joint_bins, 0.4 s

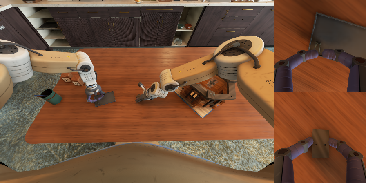R joints 91 5 -130 93 -27 -22 -143, 432 -20 37, 35 35 -87, 71 -71 0, 27, tips 0 -21 145, 0 22 146. L joints 91 22 -121 79 -67 6 -86, 411 281 33, -8 12 -99, 59 -80 -14, 7, tips 0 12 130, 0 -11 131. Torso joints 499. Base. Head 0 55. Camera 95 1 597, 57 0 -82, 0 -100 0

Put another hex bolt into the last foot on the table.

120 124 124 118 132 128 124 25 128 128 128 128 128 128 128 128 128 128 128 128 128 14 128 128 128 128 128 128 128 128 128 128 128 128
